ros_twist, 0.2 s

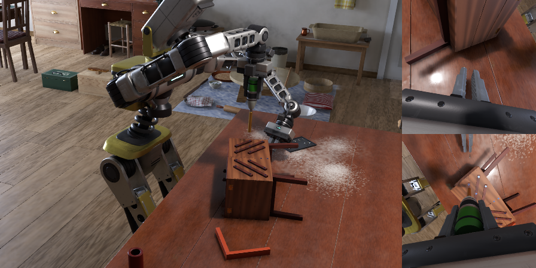R 370 88 336, 0 0 -100, 100 0 0, 37. L 395 224 54, -16 -69 -71, -98 22 0, 12. Base. Camera 987 -1352 885, -45 79 -41, 86 50 2

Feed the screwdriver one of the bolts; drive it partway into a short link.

right_twist: {linear: {x: 0.000, y: 0.000, z: 0.000}, angular: {x: 0.00, y: 0.00, z: 0.00}}
right_gripper: {position: 0.000}
left_twist: {linear: {x: 0.023, y: -0.058, z: -0.027}, angular: {x: 0.00, y: 0.00, z: 0.00}}
left_gripper: {position: 0.012}
cmd_vel: {linear: {x: 0.000, y: 0.000}, angular: {z: 0.00}}
